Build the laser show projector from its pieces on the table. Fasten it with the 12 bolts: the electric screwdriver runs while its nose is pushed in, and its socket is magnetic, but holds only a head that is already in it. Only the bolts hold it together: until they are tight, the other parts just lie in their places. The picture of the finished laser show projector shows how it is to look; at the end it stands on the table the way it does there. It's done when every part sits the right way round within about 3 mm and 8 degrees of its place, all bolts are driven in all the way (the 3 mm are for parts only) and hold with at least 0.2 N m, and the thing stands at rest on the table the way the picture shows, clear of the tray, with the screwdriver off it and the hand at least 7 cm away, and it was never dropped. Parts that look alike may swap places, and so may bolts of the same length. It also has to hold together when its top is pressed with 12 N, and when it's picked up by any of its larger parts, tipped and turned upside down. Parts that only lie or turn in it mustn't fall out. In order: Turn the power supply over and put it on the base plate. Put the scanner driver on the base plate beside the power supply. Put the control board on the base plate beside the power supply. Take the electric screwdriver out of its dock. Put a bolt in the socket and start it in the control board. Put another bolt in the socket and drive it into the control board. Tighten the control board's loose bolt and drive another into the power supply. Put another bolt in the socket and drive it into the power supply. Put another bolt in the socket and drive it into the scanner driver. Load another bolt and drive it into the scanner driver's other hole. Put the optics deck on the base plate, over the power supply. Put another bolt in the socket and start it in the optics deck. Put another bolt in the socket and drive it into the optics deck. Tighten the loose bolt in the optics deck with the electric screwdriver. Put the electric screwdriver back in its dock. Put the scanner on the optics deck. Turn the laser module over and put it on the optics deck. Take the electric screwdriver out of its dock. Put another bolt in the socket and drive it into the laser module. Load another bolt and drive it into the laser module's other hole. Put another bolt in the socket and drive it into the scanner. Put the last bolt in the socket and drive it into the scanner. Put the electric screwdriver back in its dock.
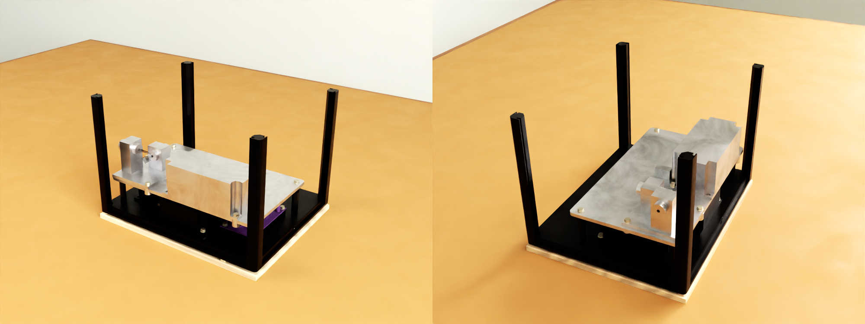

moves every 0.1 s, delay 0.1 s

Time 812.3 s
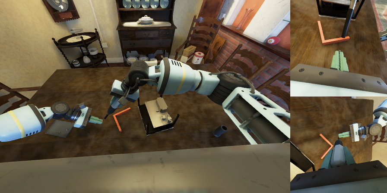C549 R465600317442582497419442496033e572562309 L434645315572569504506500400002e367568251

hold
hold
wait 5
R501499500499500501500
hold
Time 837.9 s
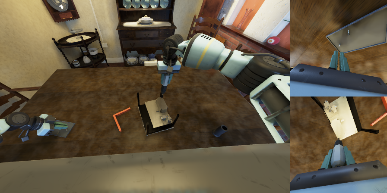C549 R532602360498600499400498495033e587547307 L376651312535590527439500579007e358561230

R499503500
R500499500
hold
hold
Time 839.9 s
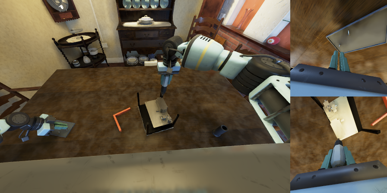C549 R532603360498600499400498495033e587548308 L376651312535590527439500579007e359561230

L500502500
L500506500
R500505500 L500510500
L499511501500501500500
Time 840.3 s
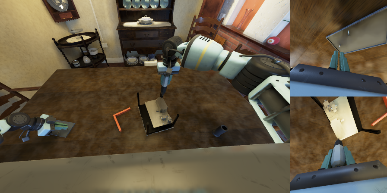C549 R532603360498600499400498495033e587548308 L376653312535590527439500579007e359562231

L499510501
L500508501500500500503
R500505500 L500506500500500500503
L500504500500500500497
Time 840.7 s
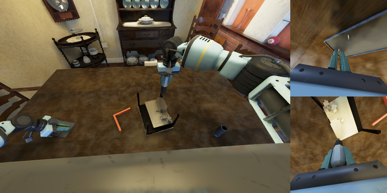C549 R532604360498600499400498495033e587548308 L376657312535590527439500579010e359564232

L501502501
hold
R500505500 L500500500499500502500
L498500499497500504500
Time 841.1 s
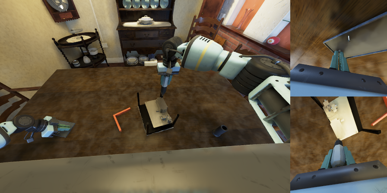C549 R532604360498600499400498495033e587548308 L376658312535590527439500579004e360565233

L497501499495500507500
R500505500 L497501499494500508500
L498501498493500510500
R500506500 L498502498491500511500
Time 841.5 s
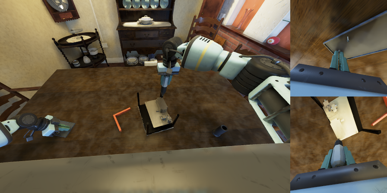C549 R532604360498600499400498495033e587548308 L375658311527594521439500579004e360564234

L498503499490500513500
L498503500490500513500
L499502501491500512500
L499502500493500509500
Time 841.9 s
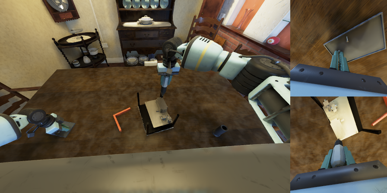C549 R532604360498600499400498495033e587549308 L374659310509599507439500580004e361566239

L500501500496500505500
L500501500498500502500
hold
hold
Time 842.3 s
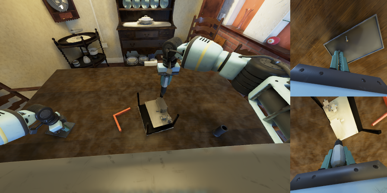C549 R532604360498600499400498495033e587549308 L374660310500600500439500580004e363567243

R499505500 L500501501500500500495
R499506500
hold
hold
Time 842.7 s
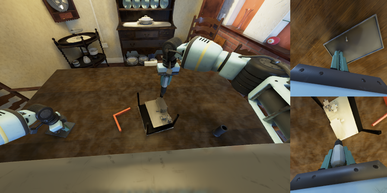C549 R532604360498600499400498494033e587549308 L374660310500600500439500580002e363567243

hold
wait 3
L501498500
L501495500
L499489500
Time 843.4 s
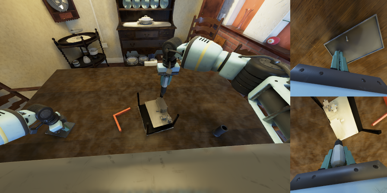C549 R532604360498600499400498495033e587549308 L374659310500600500440500580002e363567243

L499484500
L499485500
L500490500
L500495500
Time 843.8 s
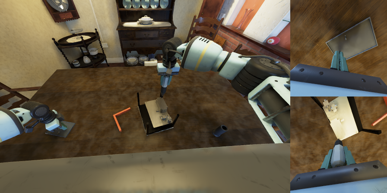C549 R532604360498600499400498495033e587549308 L374653310500600500439500580002e361564241

L500498501
hold
hold
hold
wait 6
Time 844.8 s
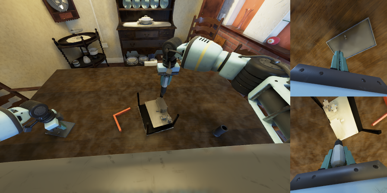C549 R532604360498600499400498495033e587549308 L374652310500600500439500580002e361564240

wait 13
R500505500 L503500501500497499500
R500504500 L506499501500493498500
R500502500 L511499502499488496500
R500500499 L515498503499483494500
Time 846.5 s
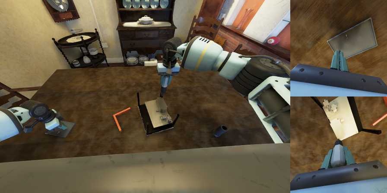C549 R532604360498600499400498495033e587549308 L375652310501600500436500576002e361564240

R500497499 L520497505499476492500e501499504
R500494500 L524497506498470490500
R500489501 L529496507496464488500
R500482501 L532495505493460487500
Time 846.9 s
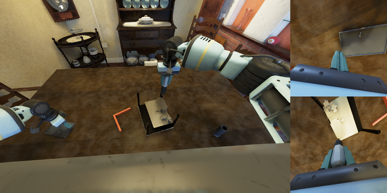C549 R532603360498600499400498495033e588548307 L383651312512599501414510550002e362564241

R500479500 L533495504491459486500
R500478499 L533496503489459485500
R499475500 L532496503486459485500
R498472500 L532496503484460486500e502503504
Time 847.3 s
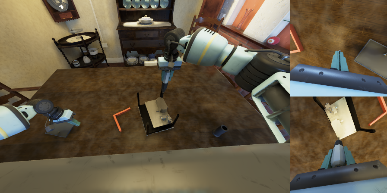C549 R532595360498600499400498495033e587544307 L397649314532595502406532489002e363567243

R499471500 L533496502482460486500
R500472500 L535495502481461485500
R499474499 L536495501479463485500
R496476497500500501500 L537497501477465485500
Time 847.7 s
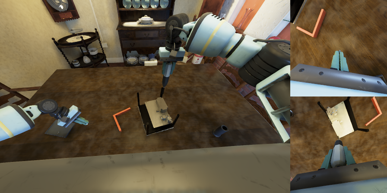C549 R532583360498600498400497495033e586538307 L412646314551586503439538431002e364568244

R491481494500500503500 L535498501478469486500
R486486491500500504500 L530498501479473488500
R481493487500500505500 L525499500482478490500e504504505
R476498483500500507500 L519500500486483492500
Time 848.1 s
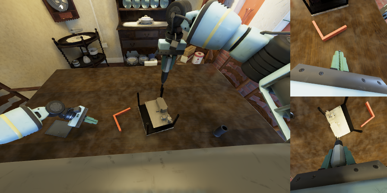C549 R528575358494600498400494495033e586535307 L427645315566575503485517403002e366572247

R472504480499500508500 L513500500490489494500
R469508479499500508500 L509501500493493496500
R467510478499500509500
R468511477500500509500 L501499500499499500500
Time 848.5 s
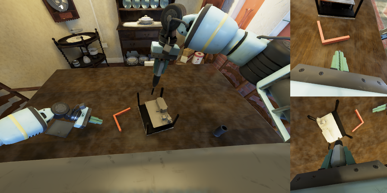C549 R516576350483599498402483495033e586538308 L434645315572569504505501400002e367574248

R468511477500500509500 L500500499
R466510477499500509500
R466511477499500509500
R468512478500500509500
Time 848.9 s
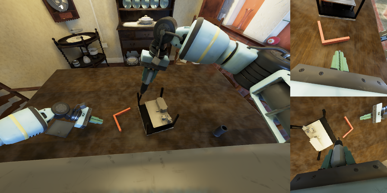C549 R502582340470595497405470495033e585544308 L434645315572569504506500400002e367574248

R469513478500500510500
R468513478499500510500
R467513479499500509500
R467513480500500509500
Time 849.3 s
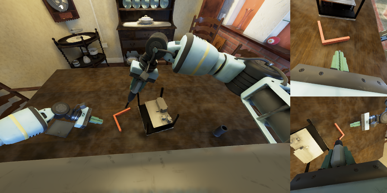C549 R487588330457590497410457495033e582551309 L434645315572569504506500400002e367574248

R468514481500500508500
R470514482499500507500
R472514485500499506500
R476514488500499506500
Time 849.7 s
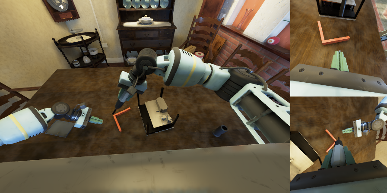C549 R473594322447585497415447496033e577558309 L434645315572569504506500400002e367574248

R482511492
R488509495500501502500
R493506497
R497504498500500501500 L500500500
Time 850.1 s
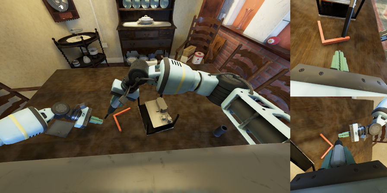C549 R465600318442582497418442496033e572563308 L434645315572569504506500400002e367574248

R499501499
hold
hold
R500499500
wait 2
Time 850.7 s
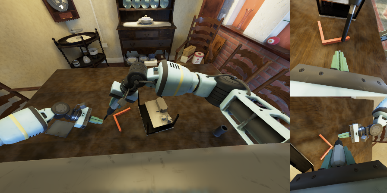C549 R464601317442581497419442496033e571564308 L434645315572569504506500400002e367574248

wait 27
R499501500
R497503499
R495507499
R493509499
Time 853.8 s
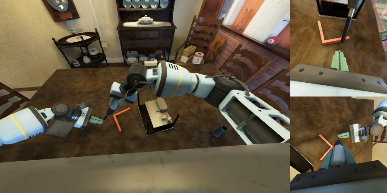C549 R463603317442581497419442495033e570565308 L434645315572569504506500400002e367574248

R492509499
R493507500
R495506499
R497505499500500501500 L500499500
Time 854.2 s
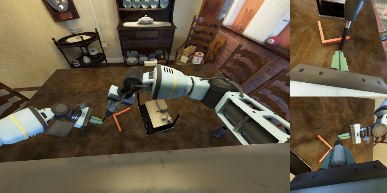C549 R460607317442581497419442496033e567567308 L434645315572569504506500400002e367574248

R497504500
R497503500
R497503499 L501498500
R498504499
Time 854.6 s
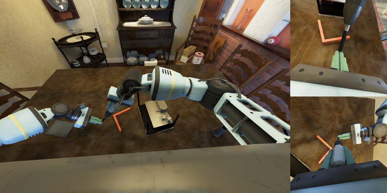C549 R459608317442581497419442496033e566568307 L434645315571570504506500400002e367574248

R498504499
R498504500
R497504500
R497504499
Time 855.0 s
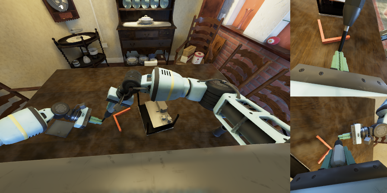C549 R458609317442581497419442495033e566568307 L433645315571570504506500400001e367574248

hold
R499502499
R500500500
R501499500
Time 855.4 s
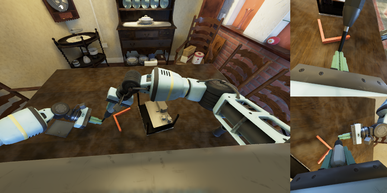C549 R458609317442581497419442496033e565568307 L433646315571570504506500400001e367574248

R501498500
R501499499
R500499499
hold
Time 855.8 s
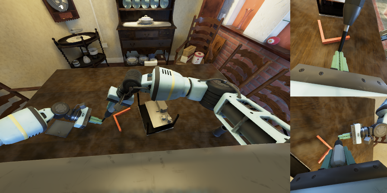C549 R459608317442581497419442496033e566568307 L434645315571570504506500400001e367574248

hold
hold
hold
hold
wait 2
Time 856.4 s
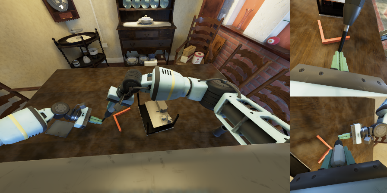C549 R459608317442581497419442496033e566568307 L434645315572570504506500400001e367574248

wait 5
R499501499
R499502499
R498503499
R498504499
R497504499
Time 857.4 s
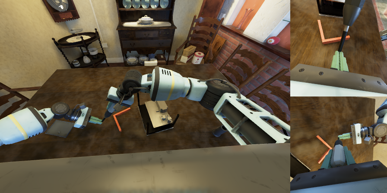C549 R458609317442581497419442496033e566568307 L434645315571570504506500400001e367574248

hold
R498504499
R497504498
hold
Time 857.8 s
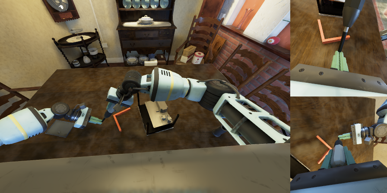C549 R458610317442581497419441495033e566569307 L433645315571570504506500400001e367574248

R499502499
R500501500
R501499500
R501498499
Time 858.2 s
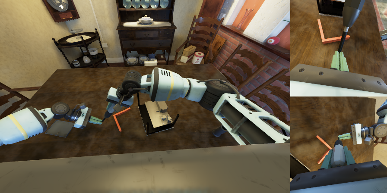C549 R458609317442581497419442495033e566569307 L433645315571570504506500400002e367574248

R501498499
R500498499
R500499499
hold
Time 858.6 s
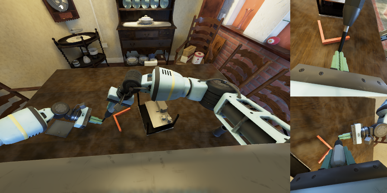C549 R459609317442581497419442496033e566568307 L434645315572570504506500400002e367574248

hold
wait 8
L501499500500500499522
L501500500
L502500500500500500500
